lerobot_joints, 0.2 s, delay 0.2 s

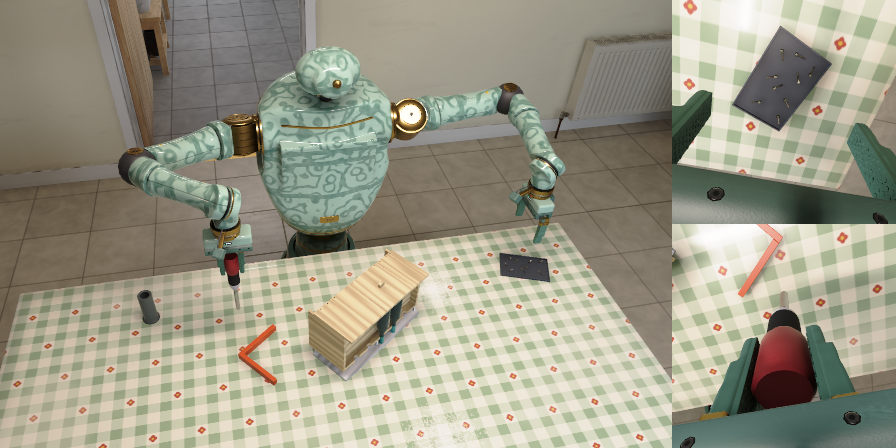R joints 115 60 -96 110 -119 116 12, 461 -298 273, 0 0 -100, -1 -100 0, 36. L joints 58 100 -57 104 -115 97 -113, 351 551 186, -1 -1 -100, -100 -1 1, 109. Torso joints 288. Base. Camera 1487 -243 1318, -73 14 -67, 18 98 1
{"right_j1.pos": 115.4, "right_j2.pos": 60.3, "right_j3.pos": -96.4, "right_j4.pos": 110.1, "right_j5.pos": -118.7, "right_j6.pos": 115.8, "right_j7.pos": 11.6, "right_grip.pos": 33, "left_j1.pos": 58.2, "left_j2.pos": 100.1, "left_j3.pos": -57.2, "left_j4.pos": 104.4, "left_j5.pos": -114.8, "left_j6.pos": 97.0, "left_j7.pos": -113.2, "left_grip.pos": 99, "t1.pos": 288.0, "forward.pos": 0.0, "left.pos": 0.0, "turn_left.pos": 0.0}

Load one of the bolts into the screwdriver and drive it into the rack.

{"right_j1.pos": 115.5, "right_j2.pos": 60.4, "right_j3.pos": -96.4, "right_j4.pos": 110.1, "right_j5.pos": -118.6, "right_j6.pos": 115.9, "right_j7.pos": 11.5, "right_grip.pos": 0, "left_j1.pos": 53.9, "left_j2.pos": 97.9, "left_j3.pos": -66.6, "left_j4.pos": 102.3, "left_j5.pos": -111.6, "left_j6.pos": 79.7, "left_j7.pos": -106.2, "left_grip.pos": 99, "t1.pos": 288.1, "forward.pos": 0.0, "left.pos": 0.2, "turn_left.pos": 0.0}
